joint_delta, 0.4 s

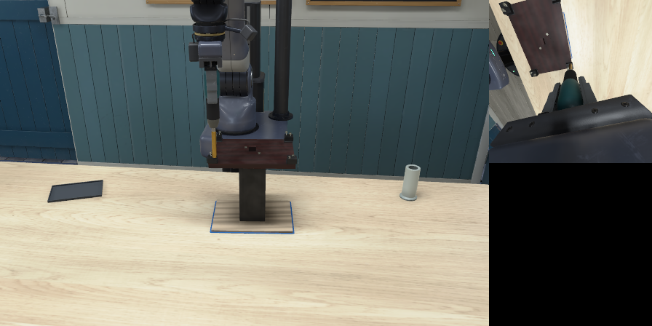R joints -2 30 57 1 93 -98, 556 21 355, 1 0 -100, 98 18 1, 34. Torso joints 466. Base. Camera 1507 201 649, -90 -10 -43, -11 99 -1

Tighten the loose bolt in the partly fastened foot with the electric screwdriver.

R501502484503519500466 B500500500
